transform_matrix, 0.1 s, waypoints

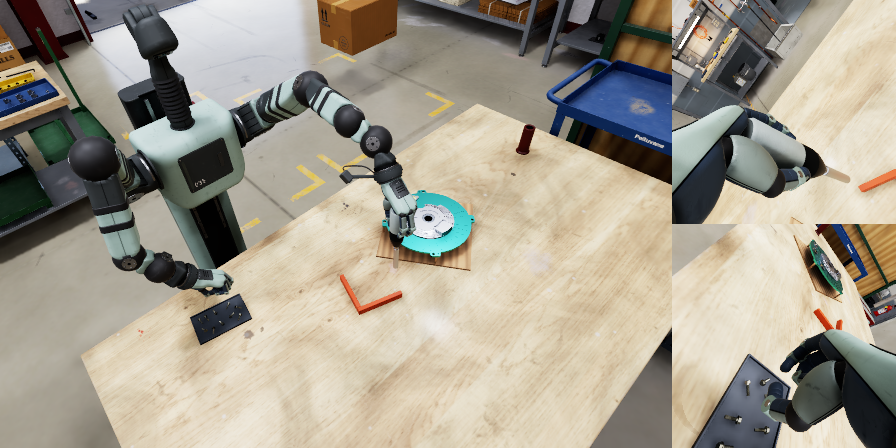R 385 -168 70, 0 0 -100, 35 94 0, 7, tips 14 25 91, 15 54 92, 5 37 63, -8 34 56. L 690 188 285, 2 -5 -100, -99 12 -3, 27, tips 12 -20 104, 20 -59 105, 5 -59 105, -9 -36 47. Base. Camera 1116 -308 983, -55 42 -72, 66 75 -7
right matrix: -0.938 0.346 0.003 0.385 0.346 0.938 -0.001 -0.168 -0.003 0.000 -1.000 0.070; gripper: 0.007; thumb: 0.014 0.025 0.091; index: 0.015 0.054 0.092; middle: 0.005 0.037 0.063; ring: -0.008 0.034 0.056
left matrix: -0.120 -0.993 0.021 0.690 -0.992 0.119 -0.048 0.188 0.045 -0.027 -0.999 0.285; gripper: 0.027; thumb: 0.012 -0.020 0.104; index: 0.020 -0.059 0.105; middle: 0.005 -0.059 0.105; ring: -0.009 -0.036 0.047
base: 0.000 0.000 0.000

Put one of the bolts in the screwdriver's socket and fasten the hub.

right matrix: -0.938 0.346 0.003 0.388 0.346 0.938 0.000 -0.165 -0.003 0.001 -1.000 0.045; gripper: 0.008; thumb: 0.015 0.026 0.090
left matrix: -0.114 -0.993 0.020 0.690 -0.993 0.113 -0.044 0.188 0.041 -0.025 -0.999 0.286; gripper: 0.013; thumb: 0.014 -0.048 0.094; index: 0.019 -0.048 0.102; middle: 0.005 -0.044 0.099
